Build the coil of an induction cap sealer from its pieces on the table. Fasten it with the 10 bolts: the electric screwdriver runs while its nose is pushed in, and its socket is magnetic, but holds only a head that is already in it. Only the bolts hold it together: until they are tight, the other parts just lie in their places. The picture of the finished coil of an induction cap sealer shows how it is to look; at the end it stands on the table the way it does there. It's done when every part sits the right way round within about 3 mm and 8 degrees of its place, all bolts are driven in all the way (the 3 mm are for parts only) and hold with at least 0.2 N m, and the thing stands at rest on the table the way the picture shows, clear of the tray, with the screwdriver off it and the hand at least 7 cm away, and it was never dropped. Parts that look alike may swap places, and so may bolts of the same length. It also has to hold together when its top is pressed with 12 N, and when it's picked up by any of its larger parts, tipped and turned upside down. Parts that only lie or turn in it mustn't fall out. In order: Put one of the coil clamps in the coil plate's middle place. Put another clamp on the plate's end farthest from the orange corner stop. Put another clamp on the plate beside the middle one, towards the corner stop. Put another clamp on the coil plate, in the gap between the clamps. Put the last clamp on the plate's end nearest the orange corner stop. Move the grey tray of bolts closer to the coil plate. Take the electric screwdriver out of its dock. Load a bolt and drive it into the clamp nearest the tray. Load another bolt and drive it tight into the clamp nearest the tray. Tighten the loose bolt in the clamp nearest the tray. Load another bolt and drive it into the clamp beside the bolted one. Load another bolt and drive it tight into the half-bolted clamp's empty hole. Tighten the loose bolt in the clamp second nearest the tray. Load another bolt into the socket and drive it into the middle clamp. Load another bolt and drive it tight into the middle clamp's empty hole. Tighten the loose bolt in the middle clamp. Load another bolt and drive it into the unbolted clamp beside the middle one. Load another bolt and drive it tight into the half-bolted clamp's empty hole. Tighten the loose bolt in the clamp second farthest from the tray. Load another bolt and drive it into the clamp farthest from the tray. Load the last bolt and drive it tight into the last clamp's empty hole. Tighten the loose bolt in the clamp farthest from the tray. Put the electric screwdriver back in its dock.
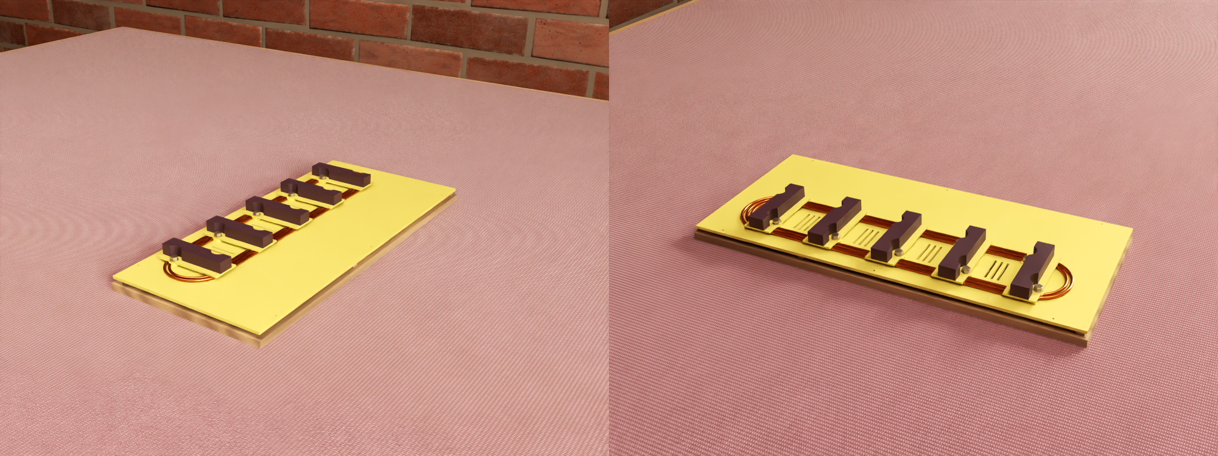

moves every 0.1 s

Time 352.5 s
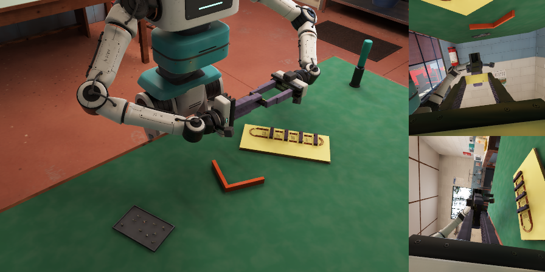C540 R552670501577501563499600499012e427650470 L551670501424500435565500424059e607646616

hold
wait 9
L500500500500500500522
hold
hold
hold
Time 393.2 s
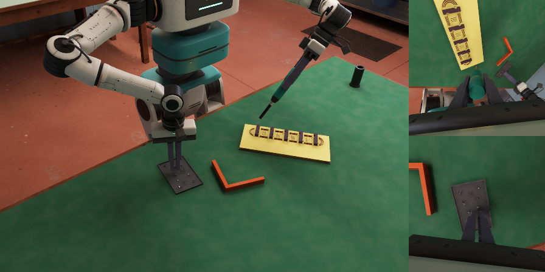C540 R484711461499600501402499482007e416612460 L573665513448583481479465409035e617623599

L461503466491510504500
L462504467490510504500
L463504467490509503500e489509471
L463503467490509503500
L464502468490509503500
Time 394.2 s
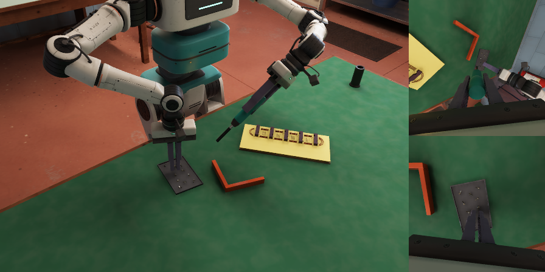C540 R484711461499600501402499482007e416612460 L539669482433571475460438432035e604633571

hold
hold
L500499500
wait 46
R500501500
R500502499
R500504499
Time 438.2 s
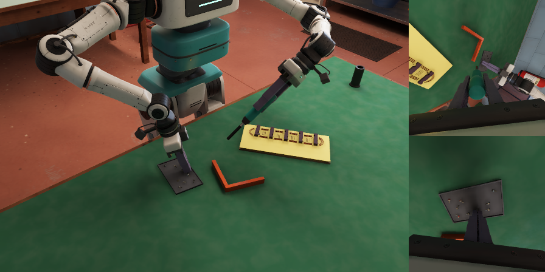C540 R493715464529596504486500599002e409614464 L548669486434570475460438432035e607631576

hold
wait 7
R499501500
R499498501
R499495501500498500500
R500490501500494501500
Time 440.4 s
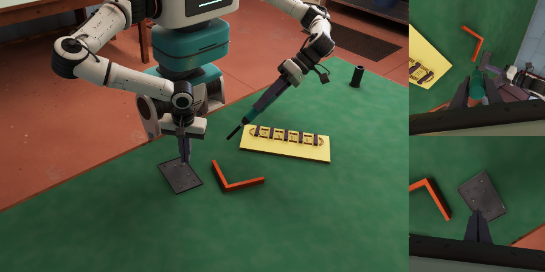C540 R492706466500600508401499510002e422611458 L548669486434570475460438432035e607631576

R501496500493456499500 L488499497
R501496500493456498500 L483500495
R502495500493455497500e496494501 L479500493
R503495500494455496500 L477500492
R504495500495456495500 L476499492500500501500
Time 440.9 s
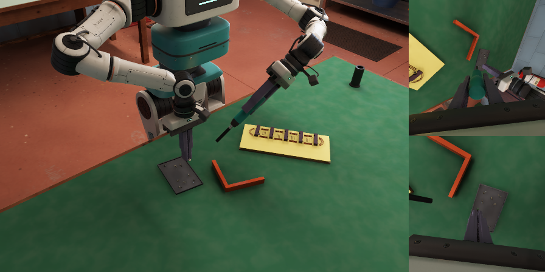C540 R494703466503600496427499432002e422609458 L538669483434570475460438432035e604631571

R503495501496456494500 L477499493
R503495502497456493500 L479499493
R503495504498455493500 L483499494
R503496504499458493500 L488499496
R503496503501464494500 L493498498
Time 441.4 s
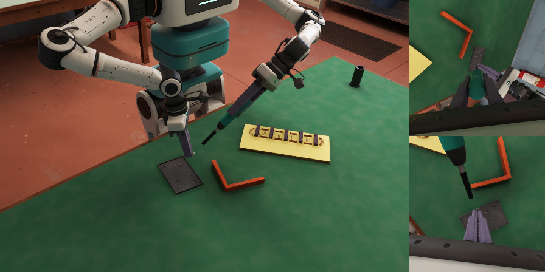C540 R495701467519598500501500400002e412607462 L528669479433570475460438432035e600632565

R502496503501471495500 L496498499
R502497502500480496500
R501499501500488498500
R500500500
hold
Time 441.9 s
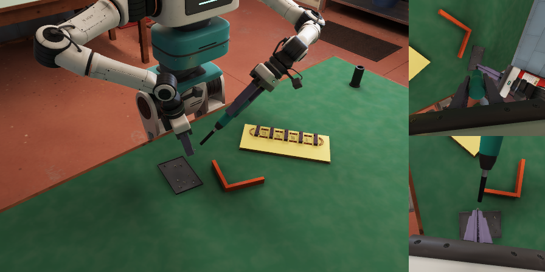C540 R496700468523597508534500406002e410607463 L527669479433570475460438432035e599632565

hold
hold
R500500500500499500500
hold
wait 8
L499501500
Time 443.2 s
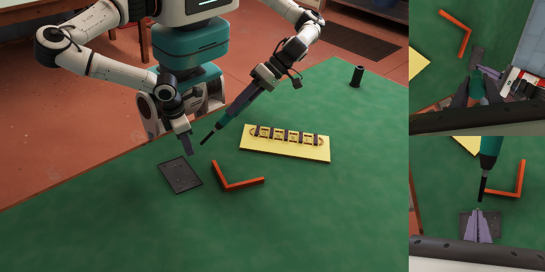C540 R496700468523597509534500406002e410607463 L527669479433570475460438432035e599632565

L497502499
L495504498
L493506498
L493506499
L494505499
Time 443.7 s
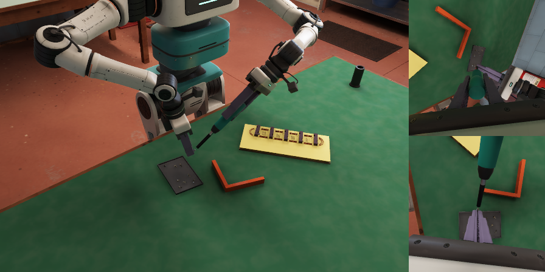C540 R496700468523597509534500406002e410607463 L524672478433570475460438432035e598633564

R500499500 L496504498
L497503498
L498501499
L499501500
L499500500
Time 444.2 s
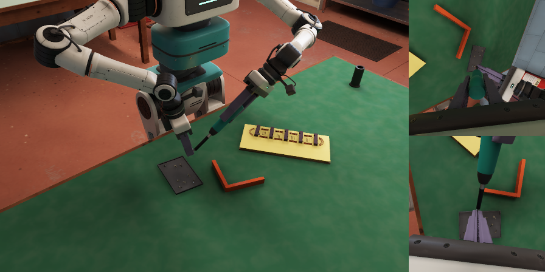C540 R496700468522597509534500406002e410607463 L522674477433570475460438432035e597634563

L499500500
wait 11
L498499500
L497499501
hold
L499500499
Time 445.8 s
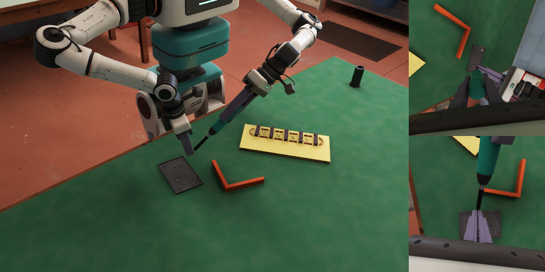C540 R496700468522597509534500406002e410607463 L522673477434571475460438432035e597634563

hold
L500501500
L501501501
L500501502
L498501502
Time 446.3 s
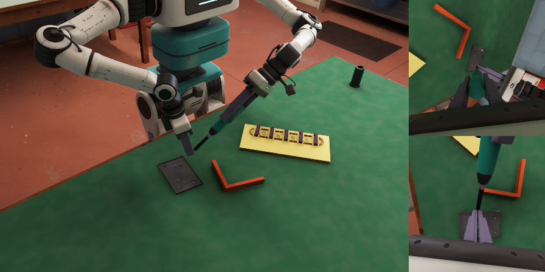C540 R496700468522597509534500406002e410607463 L522674477433570475461438432035e597634563

hold
L497501499
L497502498
L496503498
L495503499
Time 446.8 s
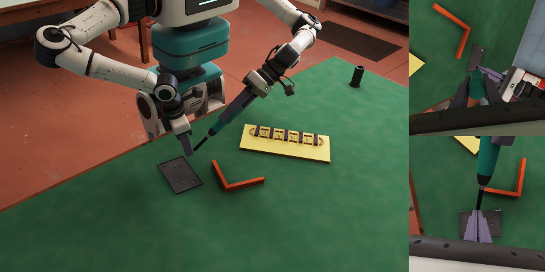C540 R496700468522597508534500406002e410607463 L521674477433570475460438432035e596634563

L495503499
hold
L496502499
hold
hold
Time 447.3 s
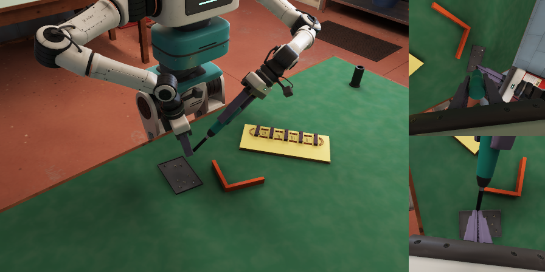C540 R495700468522597508534500406002e410607463 L521675477433570475460438432035e596634562

R503498502501500496500
R504498502503500492500 L497501500
R504499502504500488500
R504499503505500485500 L496501499
R504498503506500484500
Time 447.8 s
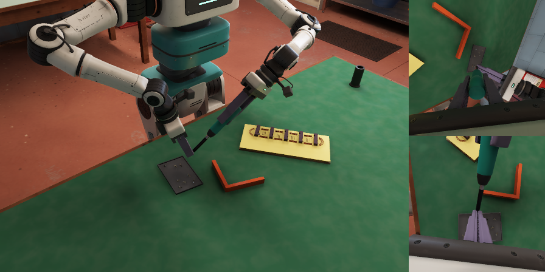C540 R496701468535593513534500406002e404607467 L520675477433571476460439432035e595634562

R504498502506500484500 L496500499
R505498502505499484500
R504499502505499484500 L496500499
R504499502506500484500
R504498501505500486500 L496501498
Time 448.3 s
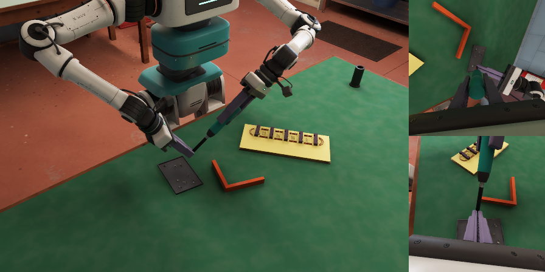C540 R496701469556580521534501406002e397607472 L520675477434571476459439432035e595634562

R504498501502500491500 L496500498
R504498501501500496500
L497499500
L499499501
R503497502501500499505 L500498502
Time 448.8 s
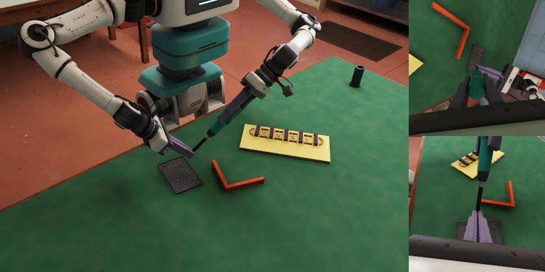C540 R497701468564573523534500406002e396608473 L520675477434571475460438432035e596634562

L501498502
hold
R501499501
L499500500
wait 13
R501500501500500499514
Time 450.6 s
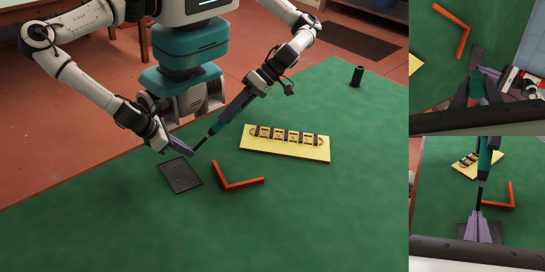C540 R497701469564573523534500406002e396608473 L521674477433570475460438432035e596634563

R501500501500500499507
L499499500
hold
R500500501500500500495 L501498499
R500500500500500500497 L502497501
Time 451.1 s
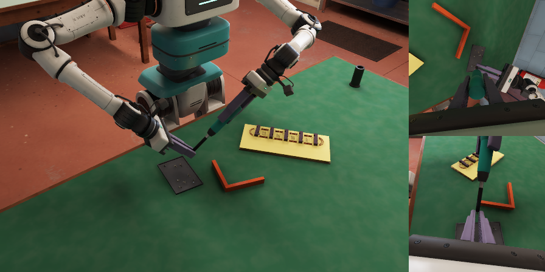C540 R498701469565572523534500406009e396608473 L521674477433570475460438432035e596634562

L506494503500500499500
L511492508501500497500
L516491514502501494500
R500500500500500500507 L520491522504501490500
R501500501 L525492529505500485500
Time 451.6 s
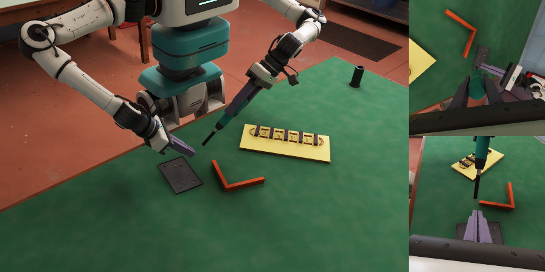C540 R498701469565572523534500406002e396608473 L528670483441577478454445431035e601628565

R504500504500498500500 L528494537507500481500
R509500507500497500500 L530495541508500479500
R515501511500495499500 L531496542508500478500
R522501517501493499500 L531496541508500479500
R528502522501491499500 L530496538508500480500
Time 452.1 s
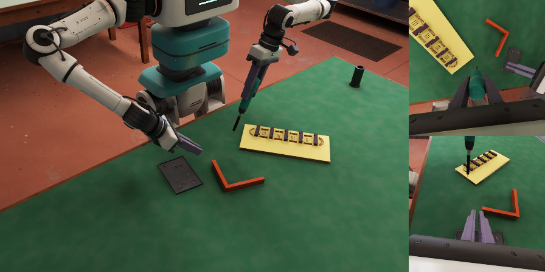C540 R504701474564571529541500409008e401610469 L544668505475596490439476425035e608613569

R532502525501490498500 L527499533508501482500
R532502527501490498500e531508482 L522504526506501486500
R533501528501490498500 L515508518504500490500
R534501528501489498500 L508510510502500494500
R534502528501489498500 L503510504
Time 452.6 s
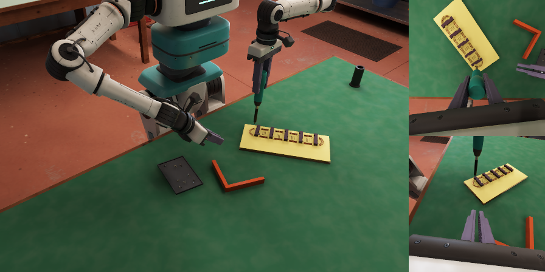C540 R522702489559569543558501419008e419616460 L554671517499600499435498424035e609608570

R534502527501489498500 L501506501501500500500
R533502526501489498500 L501503500
R532502525501490498500e540511493
R529503522501491499500
R523506518501493499500
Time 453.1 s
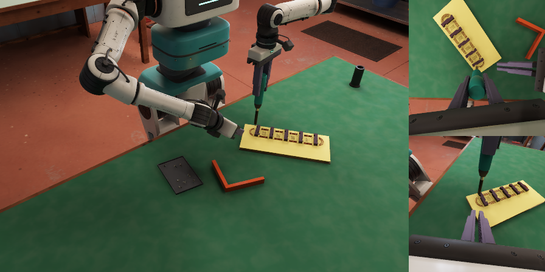C540 R540703503551566555573500432008e441623456 L554673518499600500435499424035e609610570

R517509514501496499500
R510512509500498499500
R506512504
R503512501500500500500
R501510501
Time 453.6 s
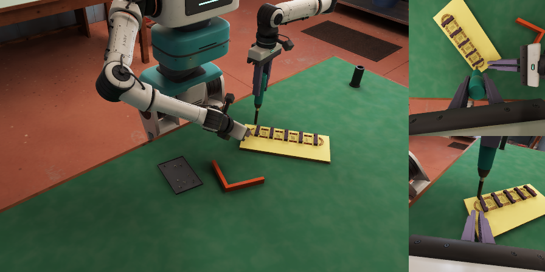C540 R545709507549565558576500435008e448629457 L554673517499600500435499424035e609610570

R500507500
R500505499
hold
R499504500
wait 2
R498504500
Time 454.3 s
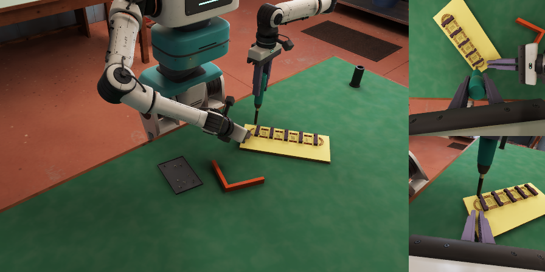C540 R546711507550564558576500435008e448630458 L554673518499600500435499424035e609610570

hold
hold
hold
hold
hold
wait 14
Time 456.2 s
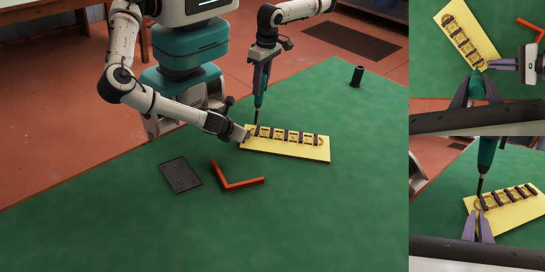C540 R546711507550564558576500435008e448630458 L554673518499600500435499424035e609610570

L501500499
L501502500
L502504500
L502505500
L502505500
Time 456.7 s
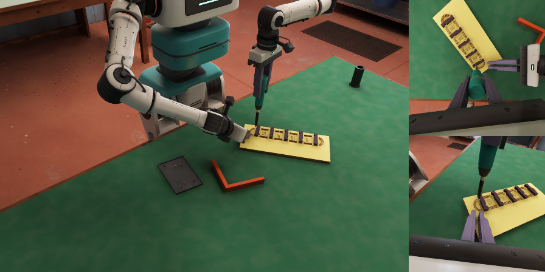C540 R546711507550564558576500435008e448630458 L555675518499600500435499424035e609611570

L501505500
L500504499
L500502499
L500501500
L500501500
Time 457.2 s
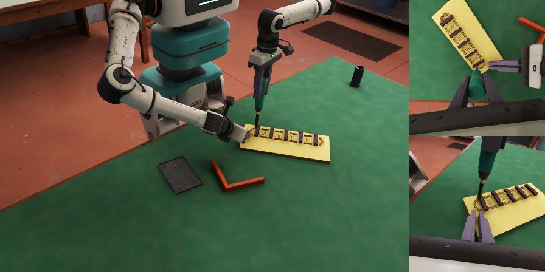C540 R546711507550564558576500435008e448630458 L555677517499600499435499424035e609612571

L501502500
hold
hold
hold
hold
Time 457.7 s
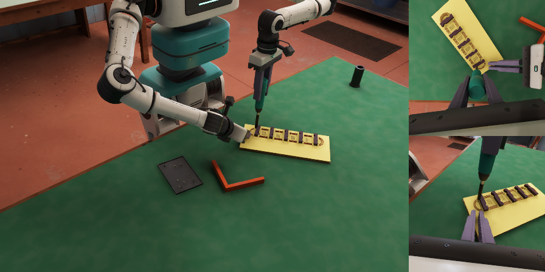C540 R546711507550564558576500435008e448630458 L555678517499600500435499424035e609612571

hold
hold
hold
hold
L499499500
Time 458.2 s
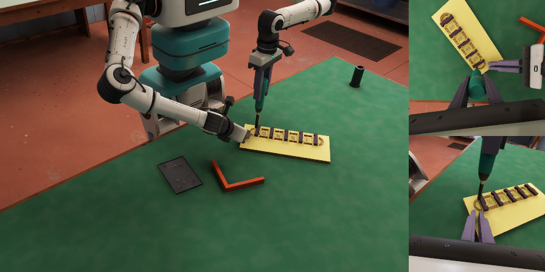C540 R546711507550564558576500435008e448630458 L555678517499600500435499424035e609612571

hold
hold
hold
L499499499
hold
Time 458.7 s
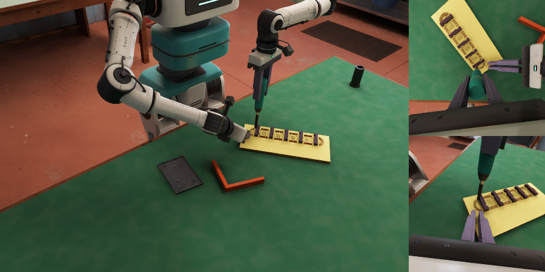C540 R546711507550564558576500435008e448630458 L555678517499600500435499424035e609612571

hold
hold
hold
hold
hold
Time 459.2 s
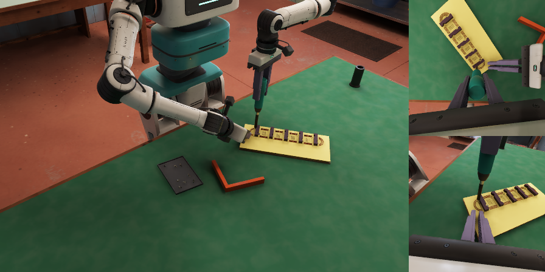C540 R546711507550564558576500435008e448630458 L555678517499600500435499424035e609612570

hold
hold
hold
hold
hold
hold
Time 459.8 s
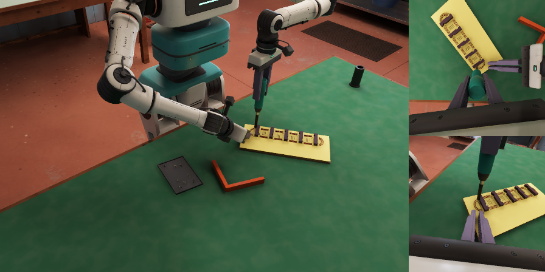C540 R546711507550564558576500435008e448630458 L555678517499600500435499424035e609612570

L500500500
L500501500
L500502500
hold
L499501500
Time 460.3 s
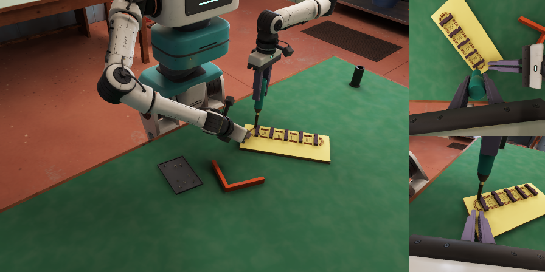C540 R546711507550564558576500435008e448630458 L555678517499600499435499424035e609612570

hold
L498501501500500500500
hold
L499501501500500500500
hold
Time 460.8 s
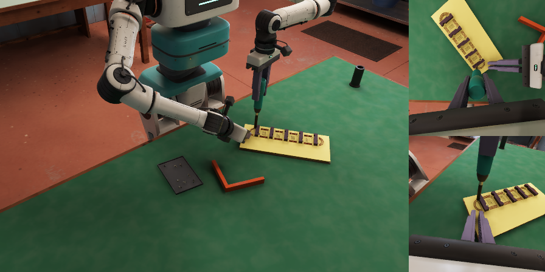C540 R546711507550564558576500435008e448630458 L554678518500600499435499424035e609612570

L500501500
L501501499
hold
hold
hold
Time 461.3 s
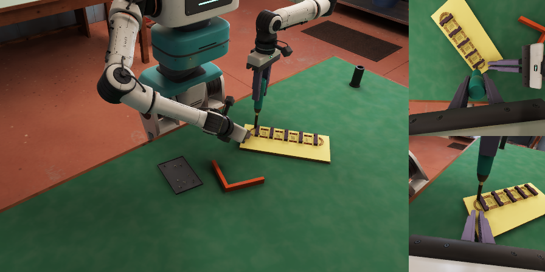C540 R546711507550564558576500435008e448630458 L554678518500600499435499424035e609612570

hold
hold
hold
hold
L501501500
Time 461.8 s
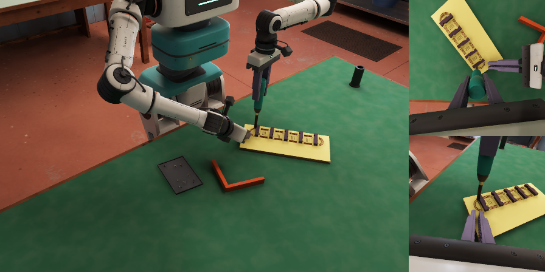C540 R546711507550564558576500435008e448630458 L554678518500600499435499424035e609612570

L501502500
L501503500
L500504500
hold
L501504500
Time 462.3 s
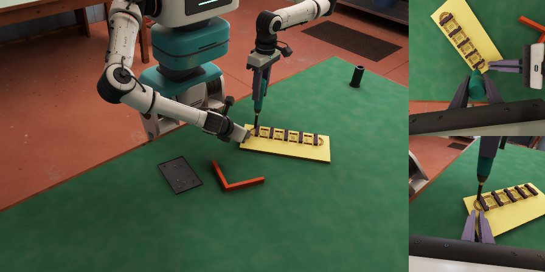C540 R546711507550564558576500435008e448630458 L554679518500600499435499424035e609613570

hold
L501504499
L500504499
hold
hold
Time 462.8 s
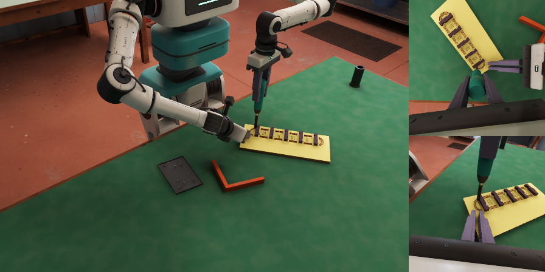C540 R546711507550564558576500435008e448630458 L554679517500600500435500424035e608613570

hold
L501504500
hold
hold
hold
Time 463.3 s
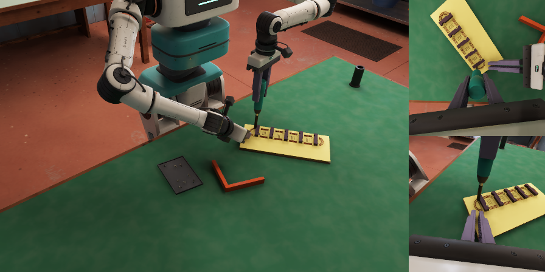C540 R546711508550564558576500435008e448630458 L554679517499600499435499424035e609613570

hold
L500504500
hold
hold
L501504500
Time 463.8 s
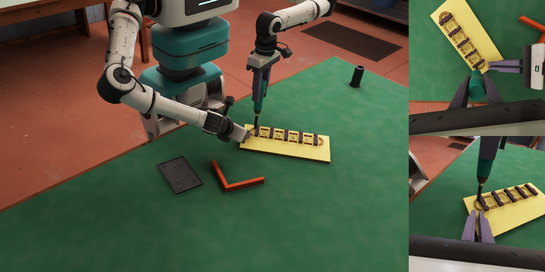C540 R546711508550564558576500435008e448630458 L554679518500600499435499424035e609613570

L501505500
hold
hold
L500504499
hold
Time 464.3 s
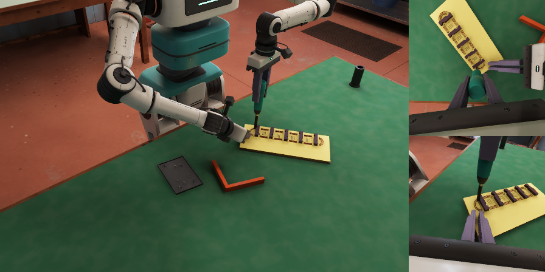C540 R546711508550564558576500435008e448630458 L554680517500600500435499424035e609613570

hold
hold
hold
hold
hold
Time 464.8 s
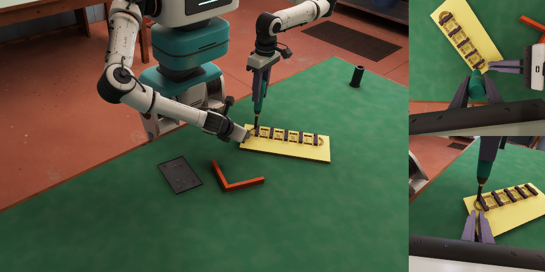C540 R546711508550564558576500435008e448630458 L554680517500600500436499424035e608613570

hold
hold
hold
hold
hold
